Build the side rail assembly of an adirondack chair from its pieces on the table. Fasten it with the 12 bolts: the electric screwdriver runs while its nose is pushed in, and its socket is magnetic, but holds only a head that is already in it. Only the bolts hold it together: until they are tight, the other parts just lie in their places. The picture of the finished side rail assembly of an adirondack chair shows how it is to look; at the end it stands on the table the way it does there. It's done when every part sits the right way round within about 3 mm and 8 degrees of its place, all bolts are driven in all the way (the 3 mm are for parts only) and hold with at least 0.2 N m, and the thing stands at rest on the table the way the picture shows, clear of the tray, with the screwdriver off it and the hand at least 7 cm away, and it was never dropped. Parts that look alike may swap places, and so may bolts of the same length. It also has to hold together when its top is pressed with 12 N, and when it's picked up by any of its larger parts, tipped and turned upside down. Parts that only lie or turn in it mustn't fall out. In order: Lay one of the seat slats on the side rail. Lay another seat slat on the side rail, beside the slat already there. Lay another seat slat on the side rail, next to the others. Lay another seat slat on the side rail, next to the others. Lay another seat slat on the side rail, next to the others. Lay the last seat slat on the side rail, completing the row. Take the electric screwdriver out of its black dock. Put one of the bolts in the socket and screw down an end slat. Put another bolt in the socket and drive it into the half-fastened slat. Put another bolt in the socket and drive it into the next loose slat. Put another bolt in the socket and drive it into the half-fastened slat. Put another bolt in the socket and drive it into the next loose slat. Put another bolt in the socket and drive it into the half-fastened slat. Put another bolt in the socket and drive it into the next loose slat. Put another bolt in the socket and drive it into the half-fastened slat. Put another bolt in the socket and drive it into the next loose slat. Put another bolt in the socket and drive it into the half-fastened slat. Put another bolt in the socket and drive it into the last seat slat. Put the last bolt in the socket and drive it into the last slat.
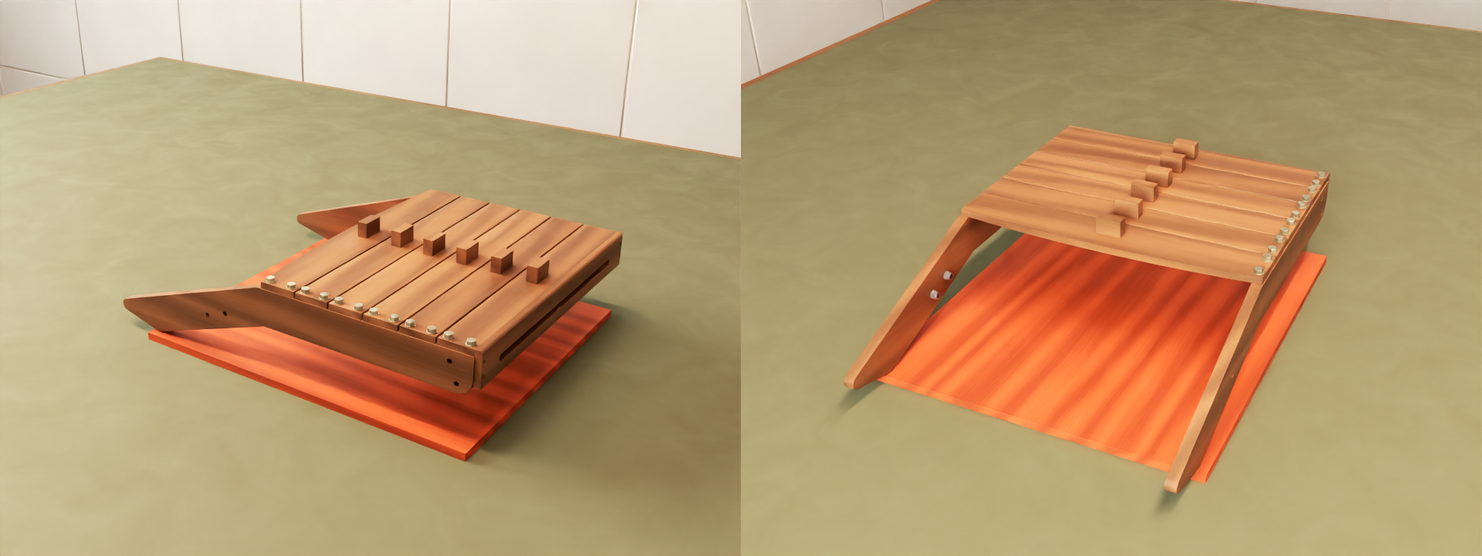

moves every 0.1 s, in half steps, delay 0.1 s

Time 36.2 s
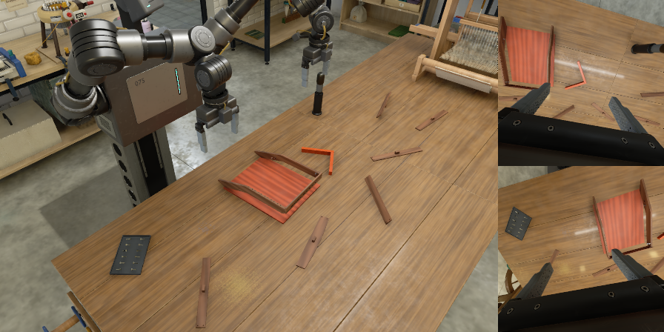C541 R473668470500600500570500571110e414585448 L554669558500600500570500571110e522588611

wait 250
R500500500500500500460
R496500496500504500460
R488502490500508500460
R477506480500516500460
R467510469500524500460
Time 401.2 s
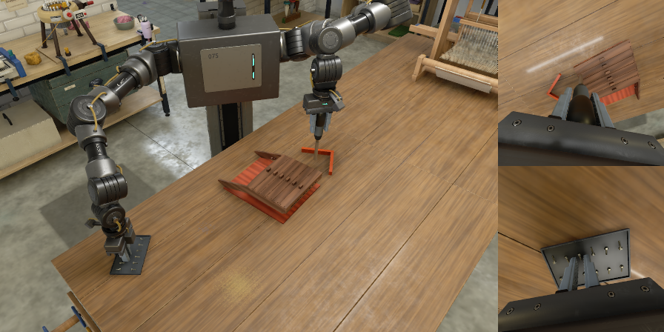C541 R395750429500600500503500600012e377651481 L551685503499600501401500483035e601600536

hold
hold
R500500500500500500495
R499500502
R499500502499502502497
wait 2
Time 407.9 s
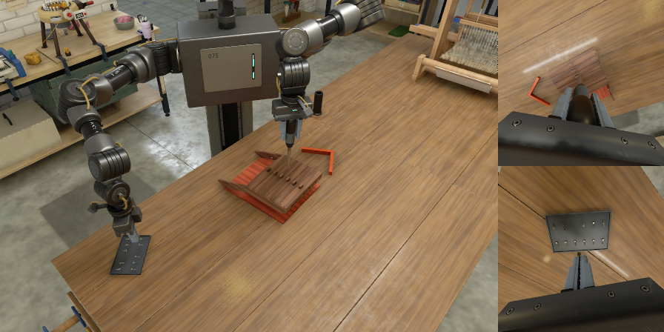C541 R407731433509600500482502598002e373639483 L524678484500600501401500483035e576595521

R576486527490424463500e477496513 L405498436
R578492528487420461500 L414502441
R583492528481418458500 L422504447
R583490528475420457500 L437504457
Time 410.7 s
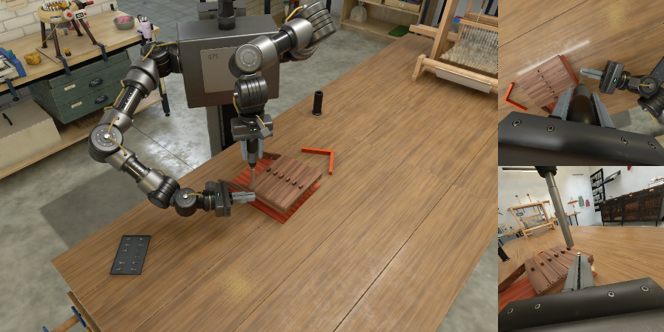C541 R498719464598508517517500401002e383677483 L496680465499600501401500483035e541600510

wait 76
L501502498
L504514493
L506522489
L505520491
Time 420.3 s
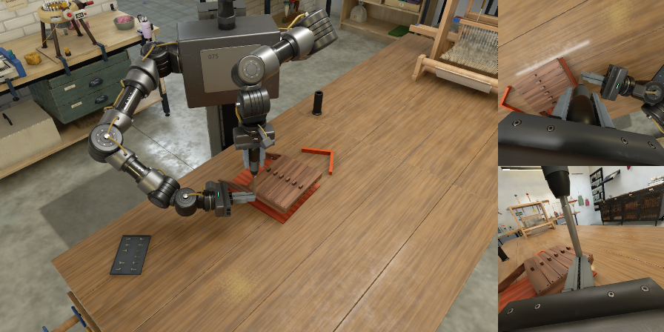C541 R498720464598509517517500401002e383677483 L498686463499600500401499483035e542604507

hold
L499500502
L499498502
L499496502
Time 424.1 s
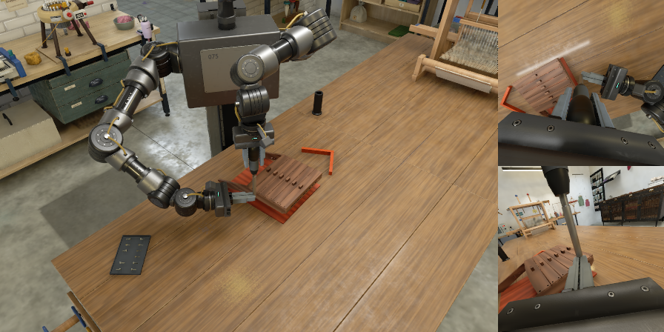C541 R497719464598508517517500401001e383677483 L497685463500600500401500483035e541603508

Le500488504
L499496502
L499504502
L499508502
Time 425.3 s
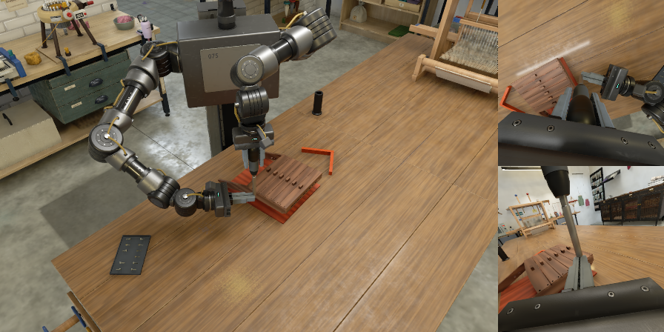C541 R497720464598509517517500401002e383677483 L497686463500600500401500483035e541603507

L501508503
hold
hold
L499504502
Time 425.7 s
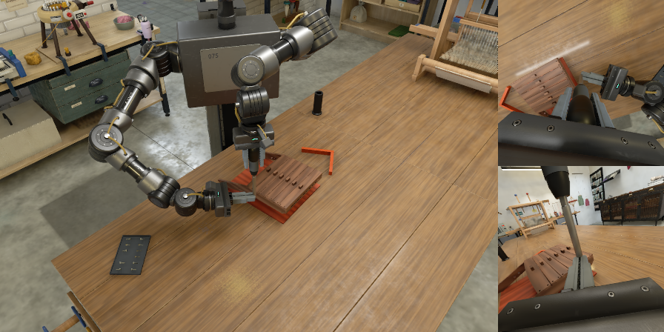C541 R497720464598509517517500401002e383677483 L497686463499600500401499483035e541603507

L499500502
L501496503
L501498503
L501500503
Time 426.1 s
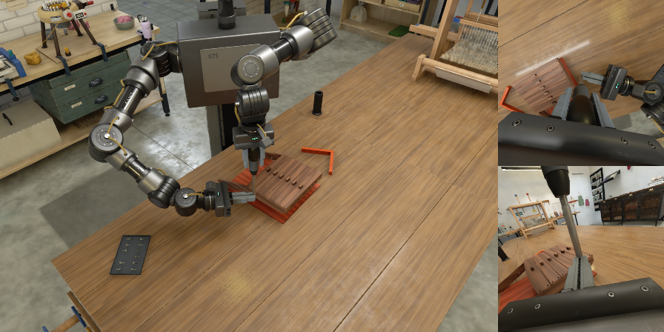C541 R498719464598509517517500401002e383677483 L497686463499600500401499483035e541603508

hold
hold
L501502503
hold
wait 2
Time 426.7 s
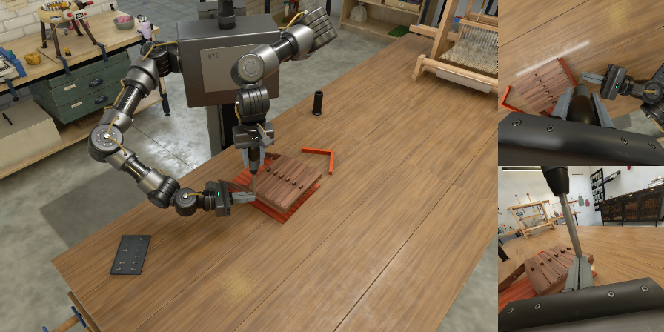C541 R498719464598508517517500401001e383677483 L497685463499600500401499483035e541603508

hold
hold
hold
hold
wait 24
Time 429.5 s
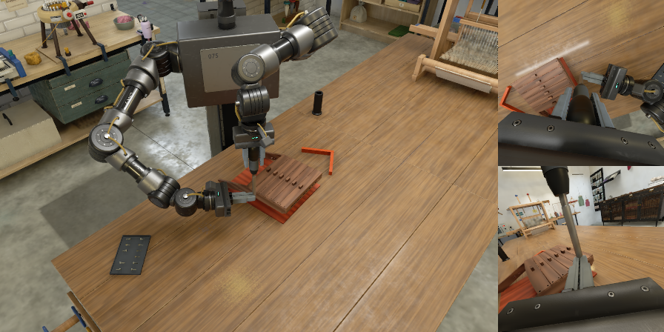C541 R498719464598508517517500401001e383677483 L497685463499600500401499483035e542603508

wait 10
R500498500500500500515
R500498500500500500509
hold
hold
L501500498
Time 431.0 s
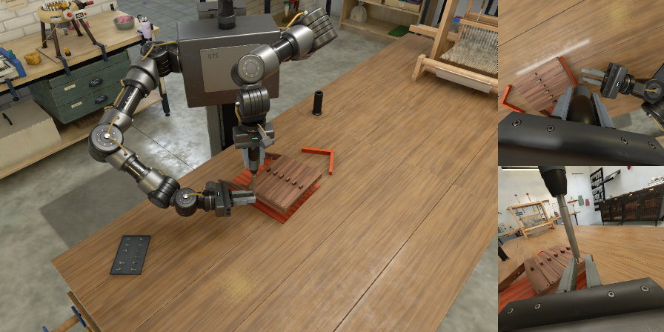C541 R498719464598509517517500401010e383677483 L497685464499600501401499483035e541603508

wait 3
R499498502
R493498501
R485498499
R473498495504502502500
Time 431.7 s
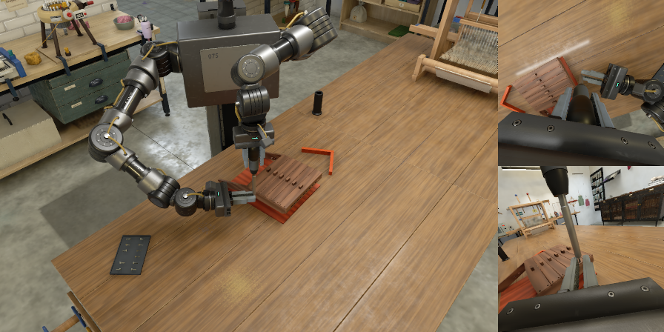C541 R498719464598509517517500401009e383677483 L497685464499600501401499483035e541603508

R462498491509502505500 L506502501
R446500487520504513500 L514502503
R434502483530506520500 L526504502
R426506477545510531500 L546508504
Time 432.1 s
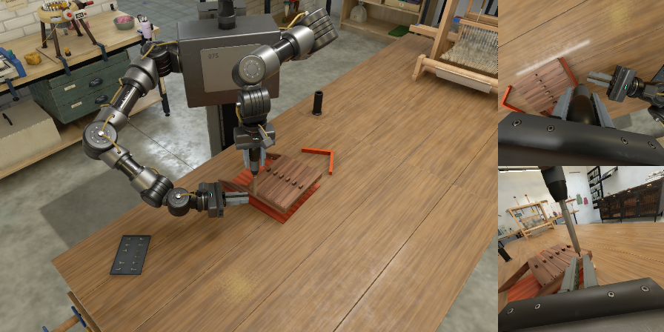C541 R491719462598511516516506401009e378674484 L498686464499600501401500483035e542603508

R425508471556514539500e458444507 L562514503
R424510469565520544500 L576516502
R420510467569524548500 L582518503
R418510468570530551500 L575516504
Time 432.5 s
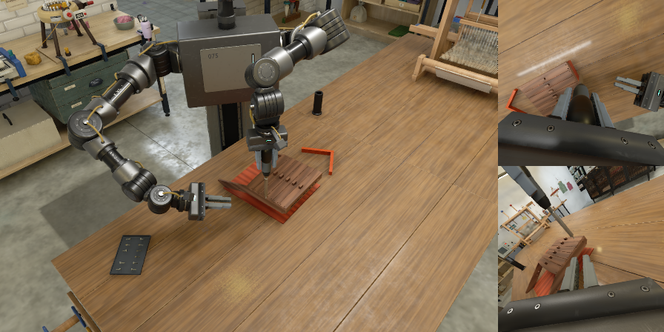C541 R476720457595528514501542409009e369665486 L509689464499600501401500483035e552604508

R418508468569536550500 L562512503
R417508469566540551500 L544506503499500497500
R415510468562544549500 L529504502
R414508466561548548500e498446499
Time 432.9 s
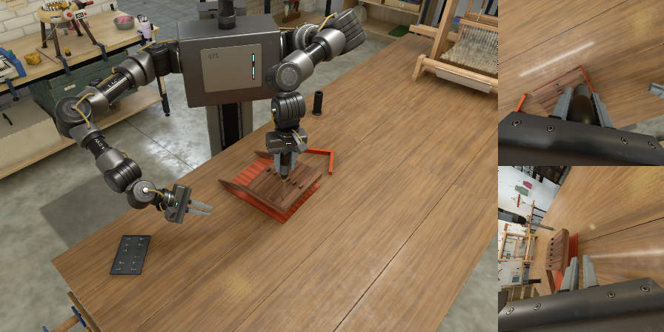C541 R461723451585552512465572440009e364655488 L521692464500600500401500483035e562605509

R415510464556554548500
R415508464553558549500
R416508467549562549500
R414508466547566548500
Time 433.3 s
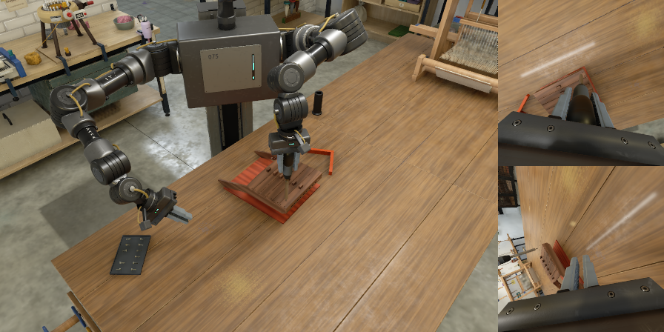C541 R444724444569572510430570487009e363646488 L523692464500600500401501483035e563605509

R414508466542568545500
R415508464537570545500
R413510463533572545500
R413508463527576544500
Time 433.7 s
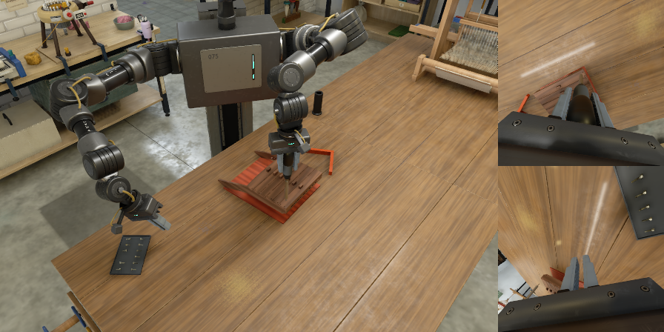C541 R427726437549587506419543540009e366640487 L523692465500600500401501483035e563605509

R411508464522578543500
R412506465516578542500e535484485
R415506464512578541500
R424512469508572536500
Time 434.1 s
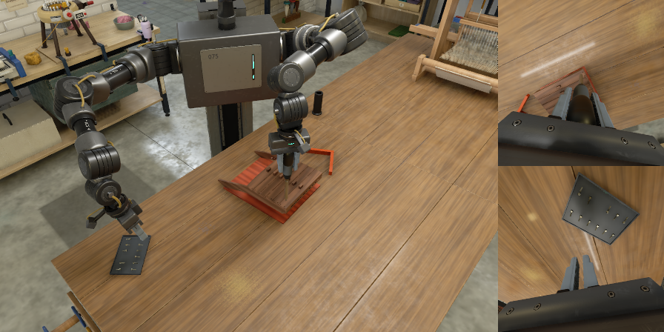C541 R410727430525597502443513581009e371638484 L523692465501600500401501483035e563605509

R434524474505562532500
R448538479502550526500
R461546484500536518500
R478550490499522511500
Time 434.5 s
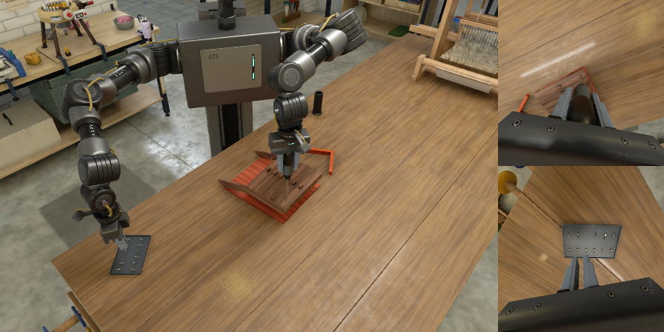C541 R397731425505600500481501598009e378639481 L523692465500600500401500483035e563605509

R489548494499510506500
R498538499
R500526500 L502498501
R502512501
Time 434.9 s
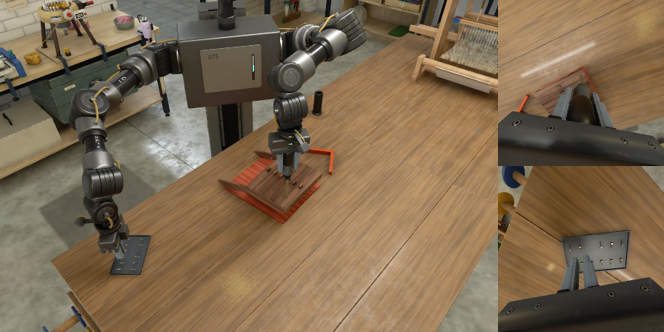C541 R394740424500600500492500600009e381646479 L523692464500600500401501483035e563605509

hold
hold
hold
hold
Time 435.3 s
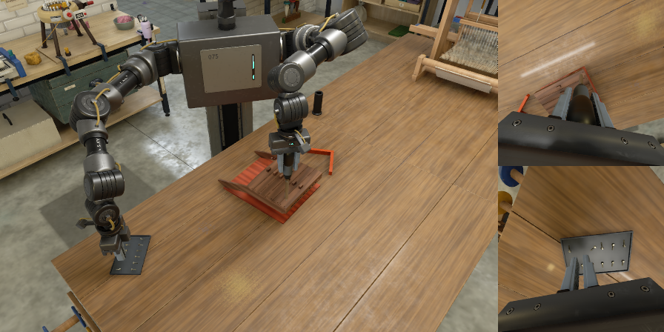C541 R394741424500600500491500600009e381647479 L523692464500600500401500483035e563605509

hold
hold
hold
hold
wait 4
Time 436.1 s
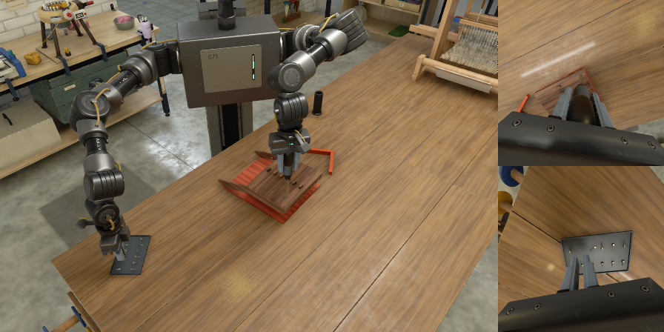C541 R394741424500600500491500600009e381647479 L523692464500600500401500483035e563605509

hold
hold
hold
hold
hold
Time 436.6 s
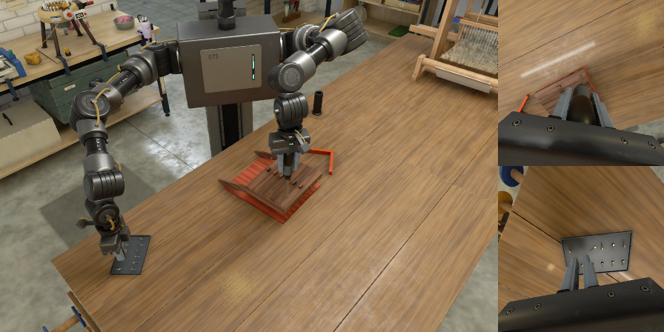C541 R394741424500600500491500600009e381647479 L523692464500600500401500483035e563605509

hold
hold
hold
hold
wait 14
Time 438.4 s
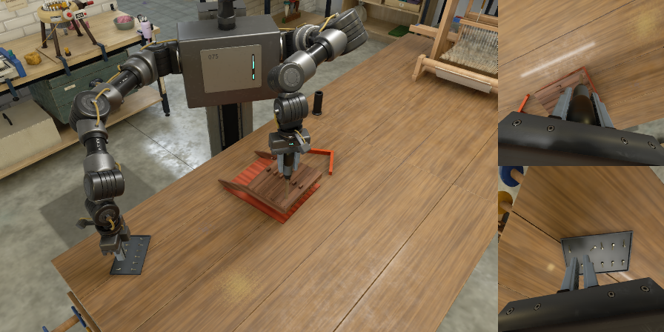C541 R394741424500600500491500600009e381647479 L523692464500600500401500483035e563605509

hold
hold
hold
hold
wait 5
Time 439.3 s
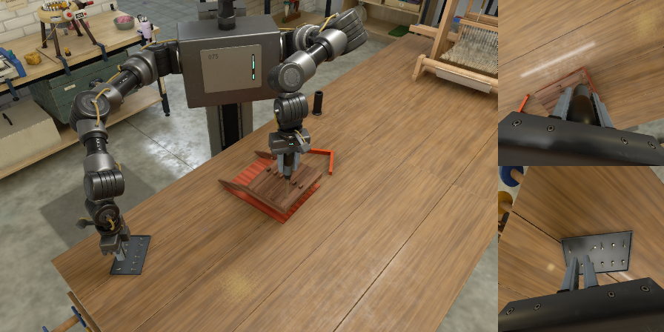C541 R394741424500600500491500600009e381647479 L523692464500600500401500483035e563605509

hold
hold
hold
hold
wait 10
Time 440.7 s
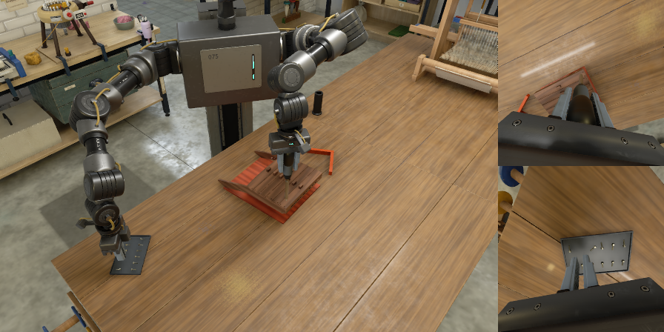C541 R394741424500600500491500600009e381647479 L523692464500600500401500483035e563605509

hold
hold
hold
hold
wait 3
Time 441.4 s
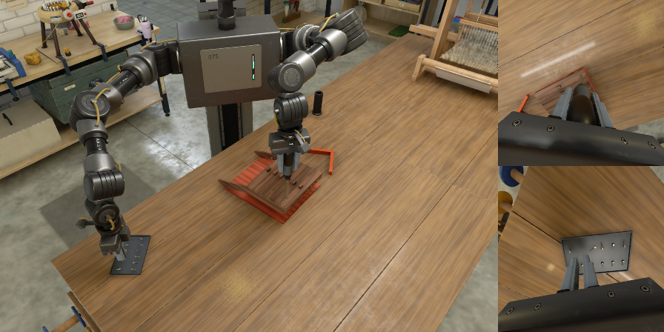C541 R394741424500600500491500600009e381647479 L523692464500600500401500483035e563605509

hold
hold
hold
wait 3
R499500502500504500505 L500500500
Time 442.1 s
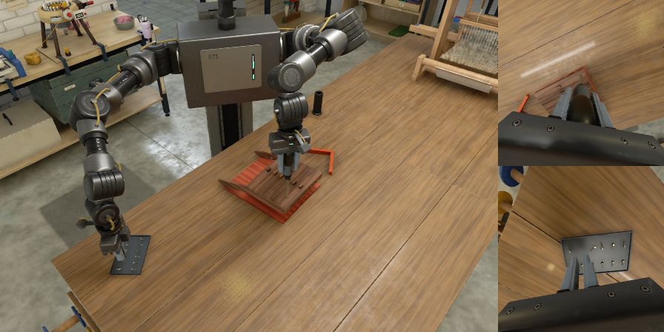C541 R394741424500600500491500600009e381647479 L523692464500600500401500483035e563605509

R498500504500512500500 L500504500
R499500506500524500500 L498510499
R499498506500536500500 L497518501e500506496
R500498509500552500500 L497522501
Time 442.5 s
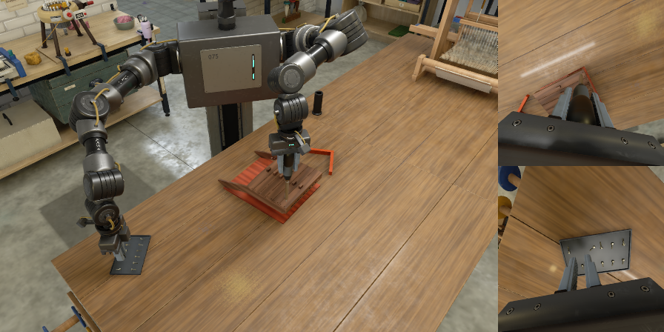C541 R394742424500600500499500600014e380647479 L523693464500600500401500483035e563606509

R498498512500568500500 L499520502
R499500515500578500500 L499514502
R497500514500580500500 L499508502
R497500514500576500500e483506507
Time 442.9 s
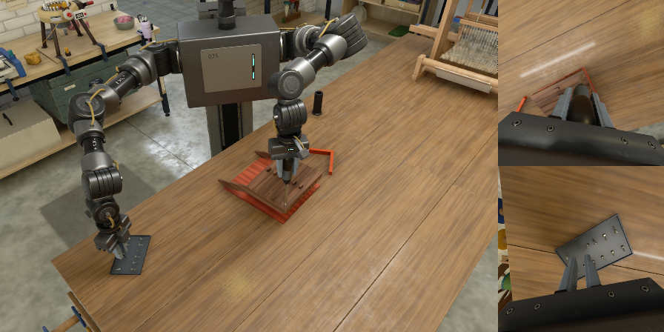C541 R394741426499600500539500592014e377649481 L523697464500600500401501483035e563608508

R498500512500566500500
R499498511500550500500 L500498500
R501498507500534500500
R498500504500520500500
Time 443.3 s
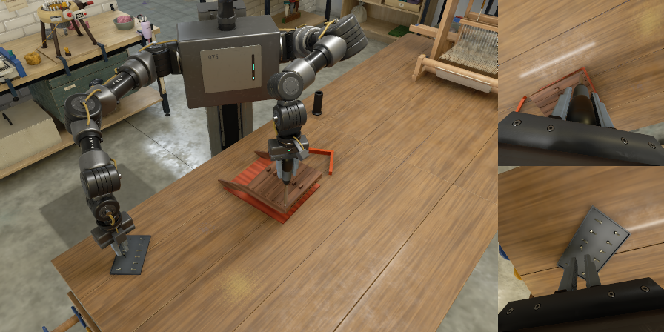C541 R394741428500600500575500567014e374650482 L522698465500600500401501483035e563609508

R499500502
hold
R502498501500500500500
hold
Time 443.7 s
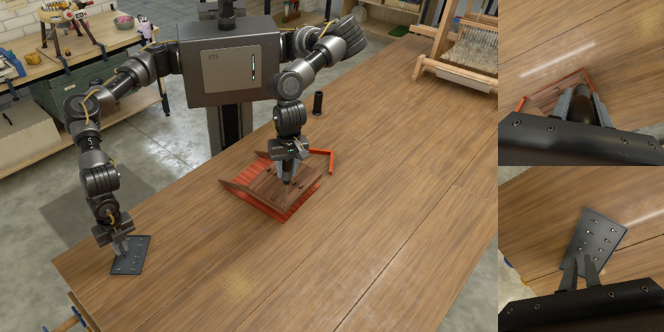C541 R393741429499600500580500560014e373651482 L522698464501600500401501483035e563609508

R500500500
hold
R499500502
hold
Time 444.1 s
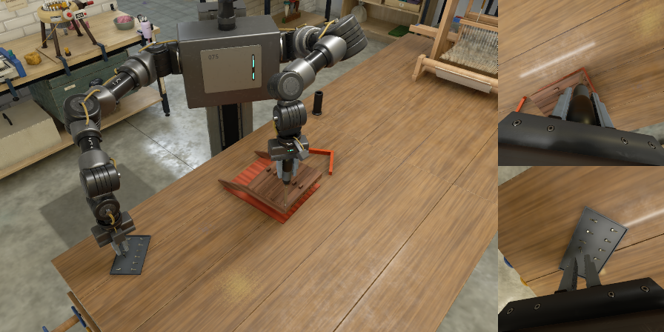C541 R393741429499600500580500560014e373651482 L522698464500600500401500483035e563609508

hold
hold
hold
hold
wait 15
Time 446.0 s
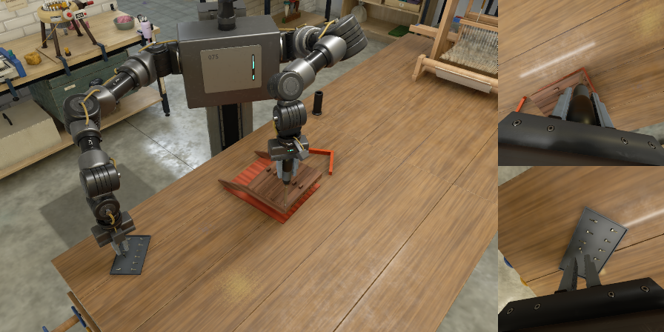C541 R393741429499600500580500560014e373651482 L522698464500600500401501483035e563609508

hold
hold
hold
hold
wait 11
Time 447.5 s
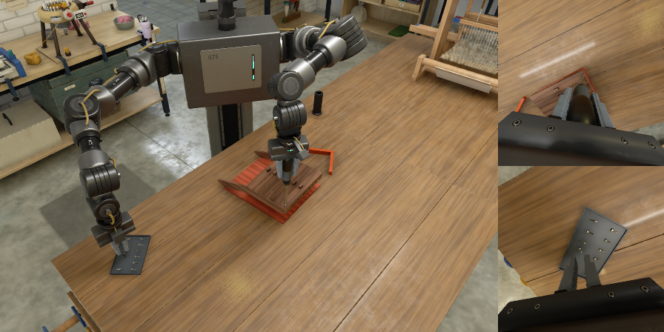C541 R393741429499600500580500560014e373651482 L522698464500600500401501483035e563609508

hold
R500504500 L500500500
R500512500500498500500
R501522498500496500500 L500502500
R503530499500494500500
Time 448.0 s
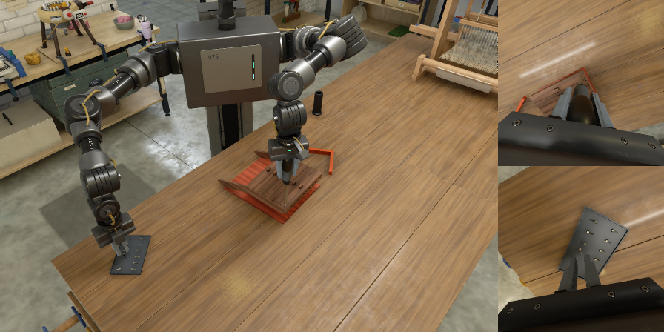C541 R393742429500600500580500560014e374651482 L522698464500600500401501483035e563609508

R503530499
R502528501500496500500
R500520500
R499518502
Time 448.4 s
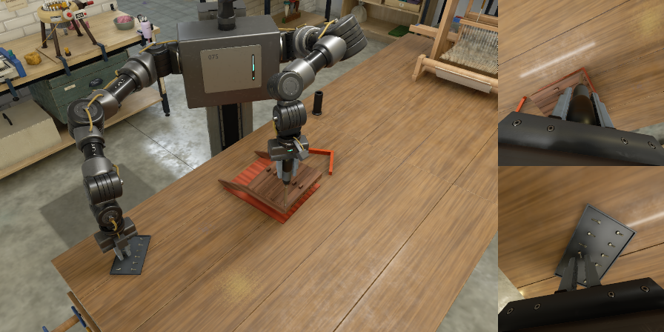C541 R394748429500600500578500563014e375655482 L522698464501600500401501483035e563609508

R500512500
R501508498
hold
hold
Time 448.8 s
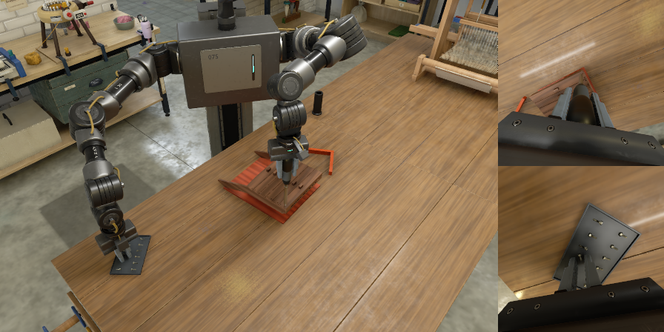C541 R394750429500600500578500563014e376656481 L522698464501600500401501483035e563609508

hold
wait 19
R502500501500500500494
L497498496
L494494494
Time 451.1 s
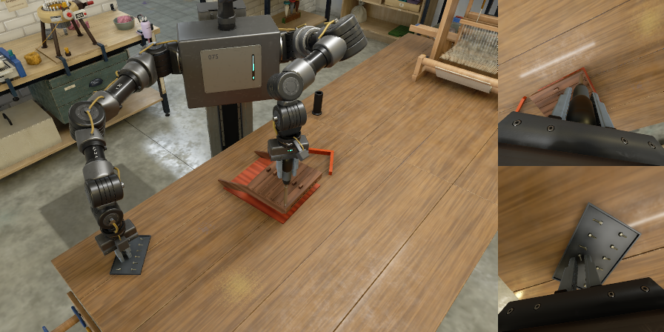C541 R394750429500600500578500563014e376657481 L522698464501600500401501483035e563609508

L494494494
R498500499500500500497
L498498499
R500500500500500500497 L500502500
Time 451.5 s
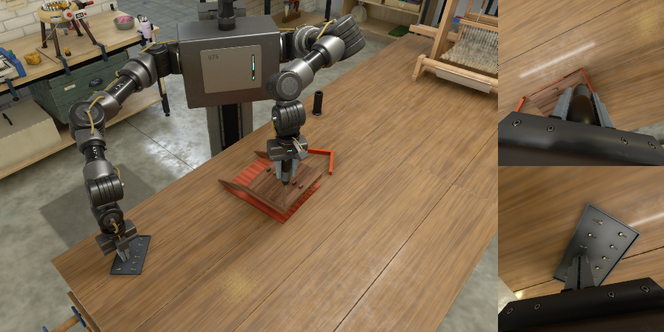C541 R394750429500600500578500563002e376656482 L522697464500600500401501483035e562609508

hold
L500504500
hold
L500500500
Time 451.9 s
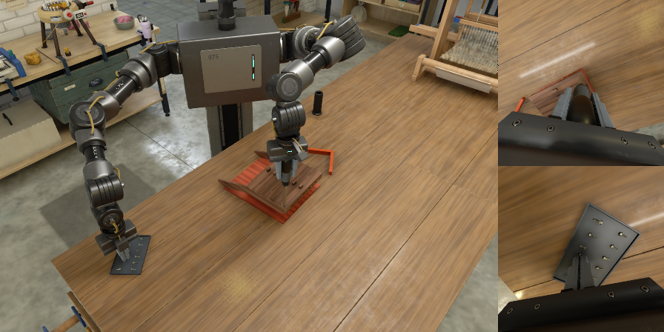C541 R394750429500600500578500563002e376657481 L522698463500600500401500483035e562609507

hold
hold
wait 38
L499500502
L502502501
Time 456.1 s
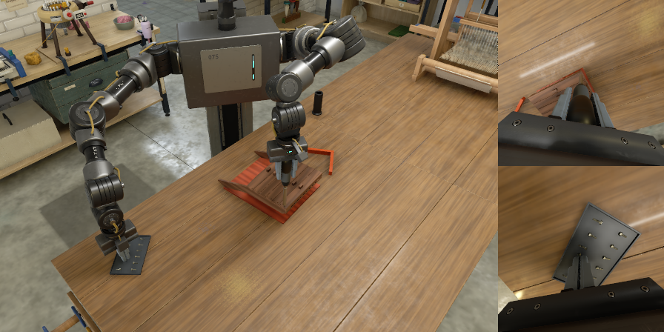C541 R394750429500600500578500563002e376657481 L522698463500600500401500483035e562609507

L502504501
L500504500
L499504502
L500502500
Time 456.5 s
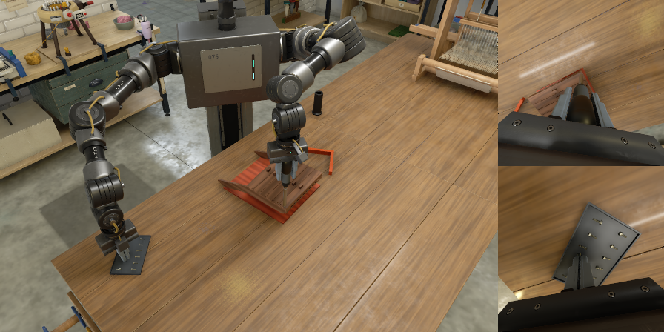C541 R394750429500600500578500563002e376657481 L522699463500600500401500483035e562610507

hold
L500500500
hold
hold
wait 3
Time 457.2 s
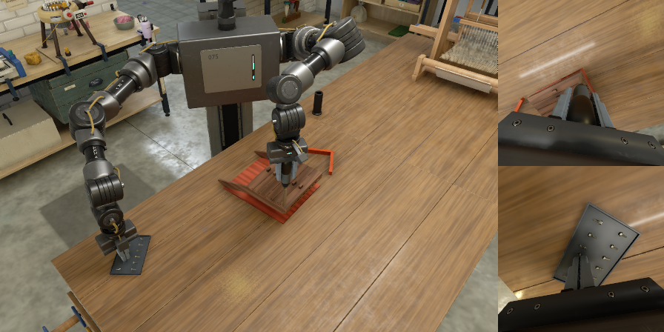C541 R394750429500600500578500563002e376657481 L522699463500600500401501483035e562610507

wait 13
R500496500 L500504500
R502490501 L500506500
R504472502 L500510500
R509456505 L500512500
R519436508500498500500e489454503
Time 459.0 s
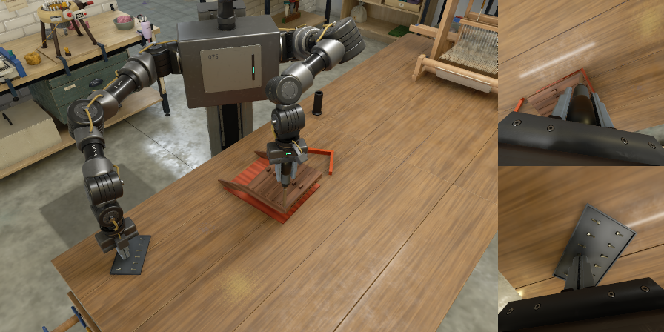C541 R394748429500600500578500563002e375655482 L522700463501600500401501483035e562610507

R530426511501492498500e491438504 Le504500497
R544426519500478496500 L502508501
R557434526498464490500
R571458533496444486500
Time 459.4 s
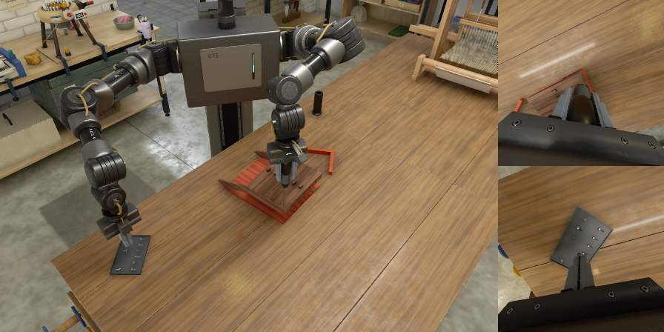C541 R401734432501600499572500569002e373645483 L522700463501600500401501483035e562610506

R581472534492428482500 L500508500
R589484536488416480500e484484509
R591488537485412481500
R592490540481410481500
